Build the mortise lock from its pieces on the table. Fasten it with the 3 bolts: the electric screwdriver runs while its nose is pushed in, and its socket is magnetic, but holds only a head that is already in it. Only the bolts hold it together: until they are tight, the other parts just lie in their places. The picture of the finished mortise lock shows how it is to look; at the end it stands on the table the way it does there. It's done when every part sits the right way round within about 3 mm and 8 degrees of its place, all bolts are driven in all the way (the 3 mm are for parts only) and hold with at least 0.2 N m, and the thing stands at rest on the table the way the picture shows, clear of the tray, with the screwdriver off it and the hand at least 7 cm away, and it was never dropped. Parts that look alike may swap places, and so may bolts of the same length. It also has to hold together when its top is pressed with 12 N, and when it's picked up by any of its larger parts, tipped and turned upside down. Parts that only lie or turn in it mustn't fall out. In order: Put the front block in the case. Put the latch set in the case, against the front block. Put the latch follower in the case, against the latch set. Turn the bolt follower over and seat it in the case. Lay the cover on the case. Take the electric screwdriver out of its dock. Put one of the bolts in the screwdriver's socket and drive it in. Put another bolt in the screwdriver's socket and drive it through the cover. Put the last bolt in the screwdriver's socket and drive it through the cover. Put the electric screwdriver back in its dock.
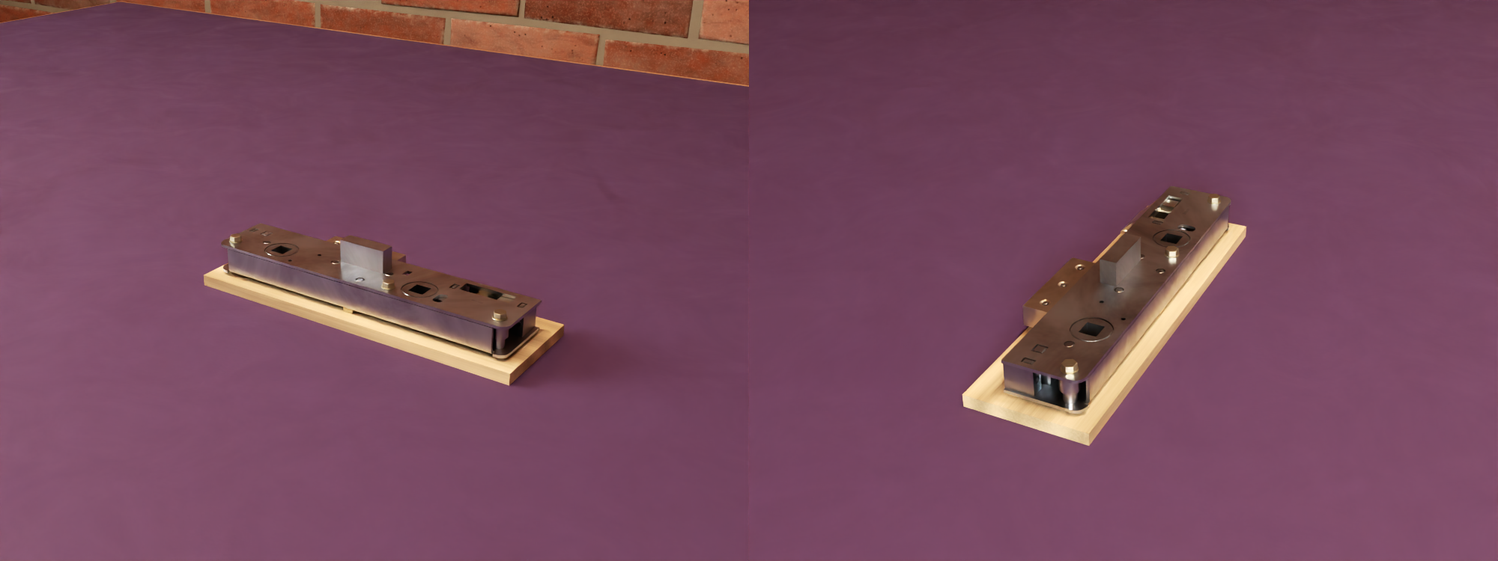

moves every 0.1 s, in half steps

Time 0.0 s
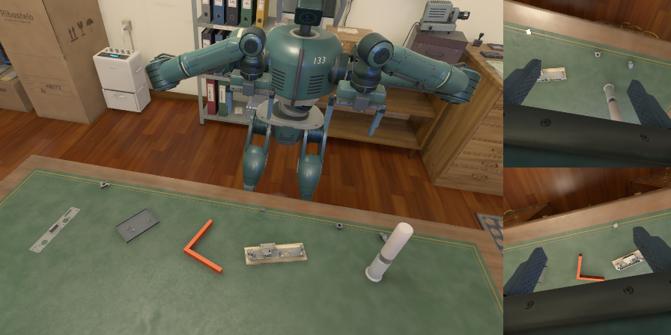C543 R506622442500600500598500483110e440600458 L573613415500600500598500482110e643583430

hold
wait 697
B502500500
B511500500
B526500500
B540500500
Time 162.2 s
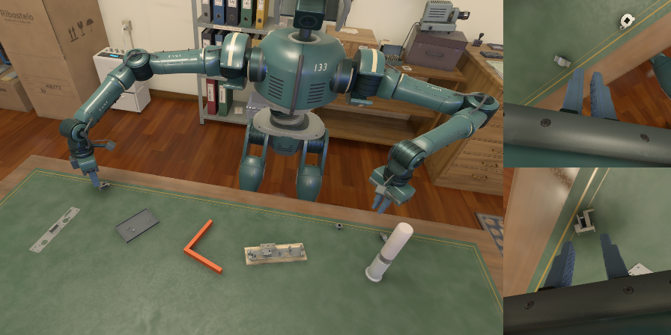C543 R375690430500600500553500415033e412608490 L606668391500600499451500587011e668603432

R500506500
R499508498
R499510498
R502510499
R503510500
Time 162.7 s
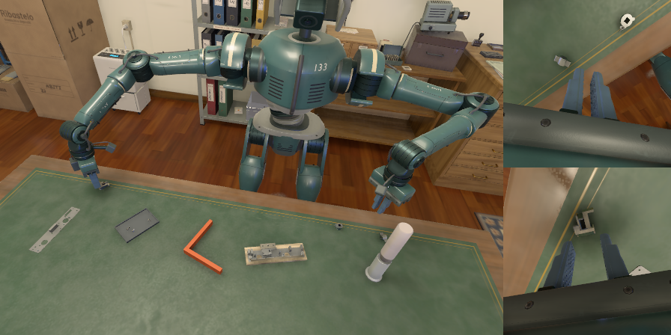C543 R375692430500600500553500415033e412609489 L606668391500600499451500587011e668603432

R502510499
R500510500
R499508498
R497508500
R500508500
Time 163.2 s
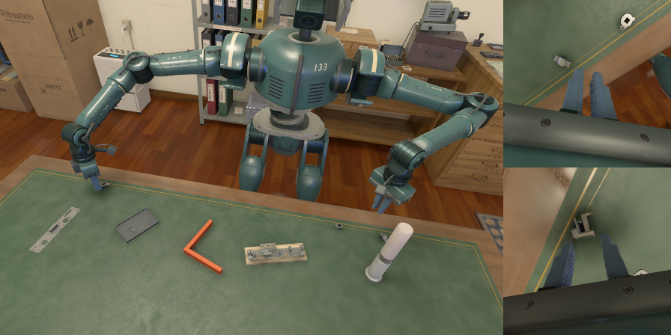C543 R375694429500600499553500415033e412610488 L606668391500600499451500587011e668603432

R500510500
R500510500
R500510500
R500508500
hold
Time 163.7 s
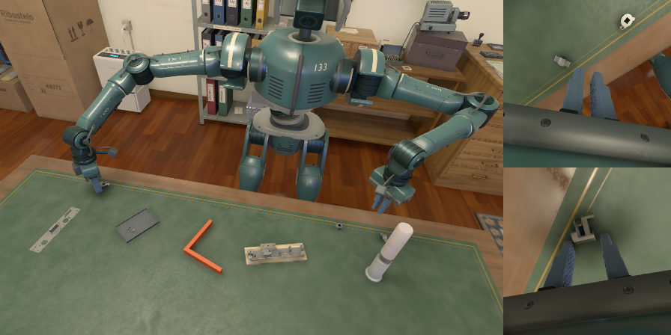C543 R375697429500600500553500415033e413611487 L606668391500600499451500587011e668603432

R501504502
R501504502
R500504500
R500504500
hold
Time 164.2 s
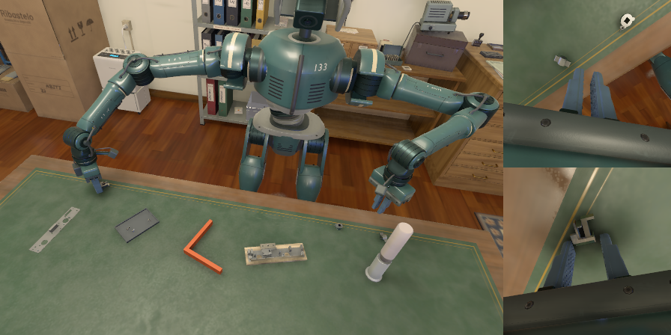C543 R375698429500600500553500415033e413611487 L606668391500600499451500587011e668603432

R500504500
R500504500
R500500500
hold
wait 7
R500500500500500500467
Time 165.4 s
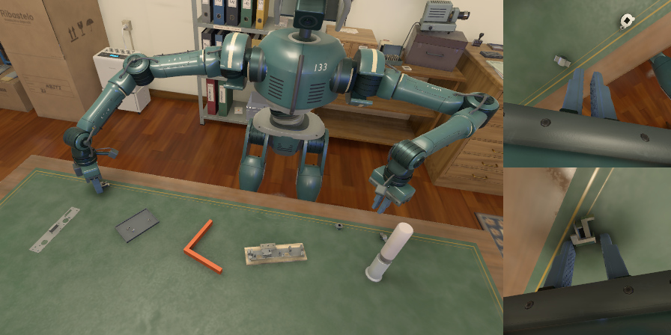C543 R375698429500600500553500415032e413611487 L606668391500600499451500587011e668603432

hold
hold
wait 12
R500496500
R500490500
R504478499
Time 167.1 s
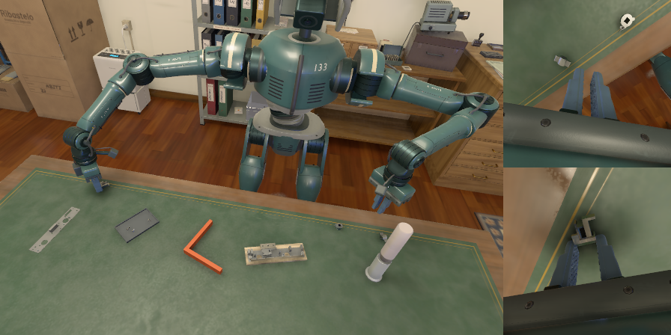C543 R375697429500600500553500415024e413611487 L606668391500600499451500587011e668603432

R515462497500504500500
R535452490500512500500
R566452481502522499500
R589462472503530498500
R600470467503534498500
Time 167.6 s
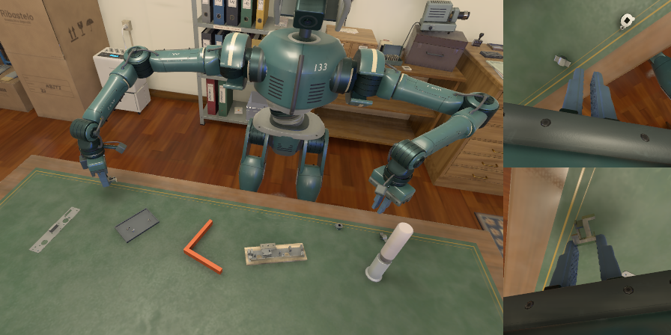C543 R388686426500600500541500409024e412607493 L606668391500600499451500587011e668603432

R603476464502534499500
R602482467502534499500
R604486469502536499500
R602488467503536498500
R602486467503536498500
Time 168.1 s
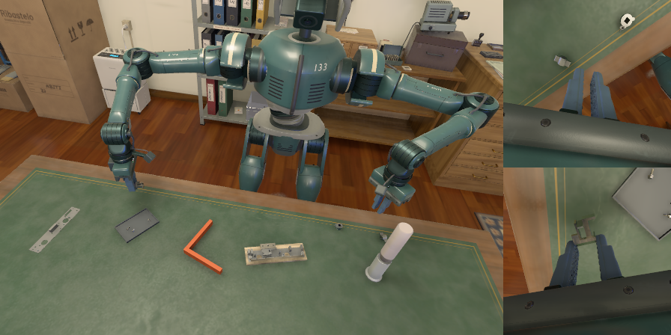C543 R415681417501600502510502401024e412607489 L606668391500600499451500587011e668603432

R601488468502536499500
R602490470503534500500e506504454
R602492470503534500500
R604494469503536500500
R604498469504536499500
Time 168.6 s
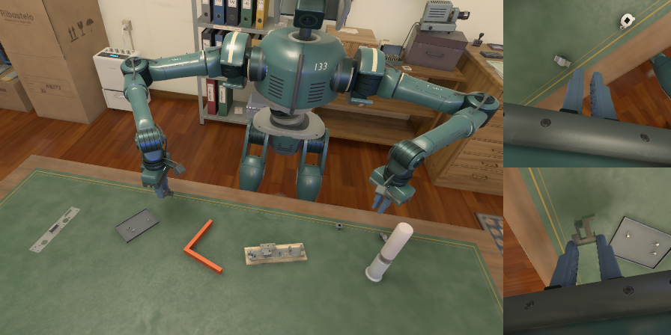C543 R442679409502600504478504402024e414610476 L606668391500600499451500587011e668602432

R602498467502536499500
R602496467502536499500
R602494467503536500500e532510425
R604494466503534500500
R604496466503534500500
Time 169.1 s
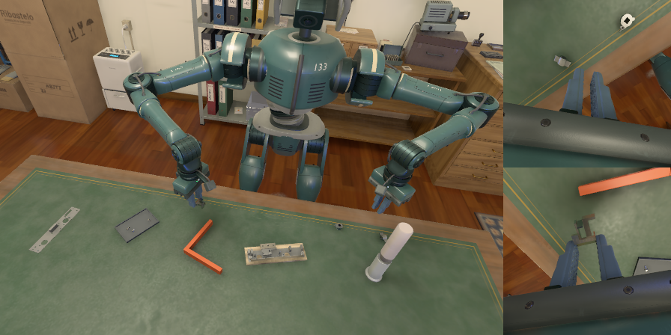C543 R470678400504600505449507414024e422614456 L606668391500600499451500587011e668602432

R602500467503536500500
R600502467503536500500
R600500467503536500500
R602500467503534500500
R602502467503534500500
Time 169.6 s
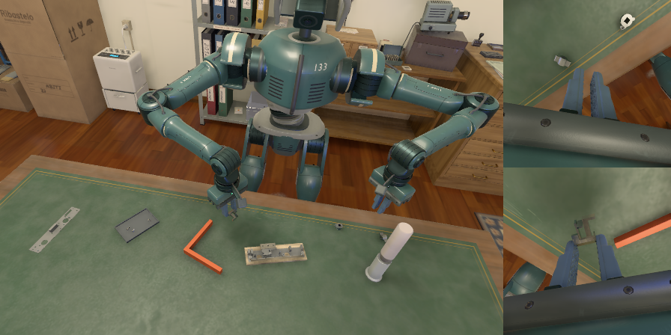C543 R497678391505600507424509435024e438618437 L606668391500600499451501587011e668602432

R602506467504536502500e579506439
R601510468504536502500
R602512470501534502500
R604516473501534502500
R604516473502534503500
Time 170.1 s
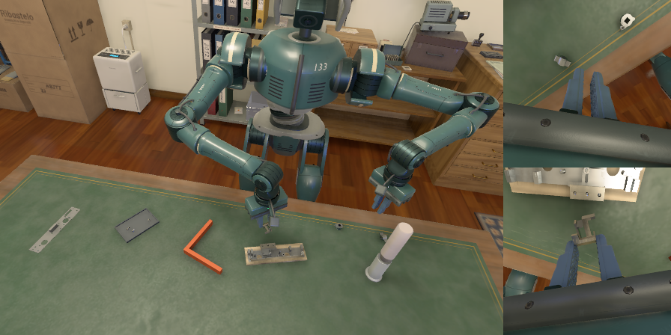C543 R524681383506599509407509463024e461621423 L606668391500600499451501587011e668602432

R600518471504534502500
R590524471503530500500
R571532475500524500500
R547536483498516501500
R520530490
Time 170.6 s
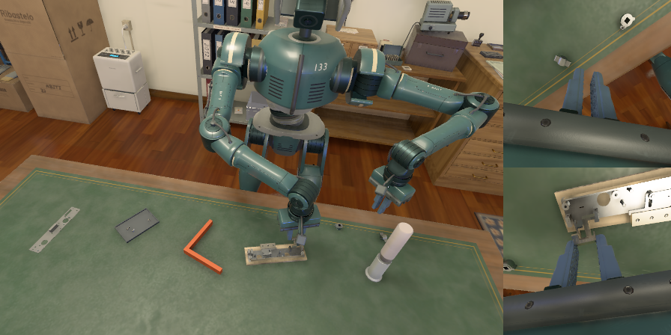C543 R545688377507599510401508487024e483624419 L606668391500600499451500587011e668602432

R503518498500502500500
R497508500
hold
hold
hold
hold
hold
R500500500
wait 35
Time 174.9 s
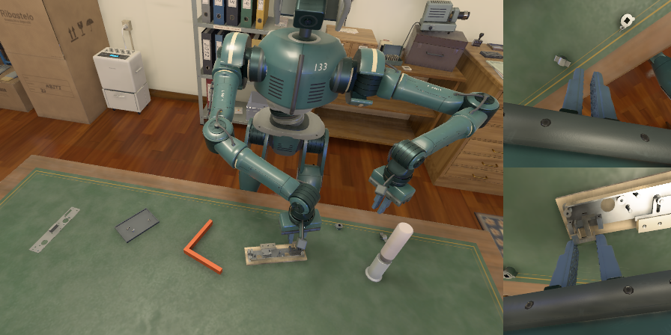C543 R545690376507599510401508488024e485625419 L606668391500600499451500587011e668602432

R498502501503500500500
R497502502
R497502502504500502500
R498504501
R501506502
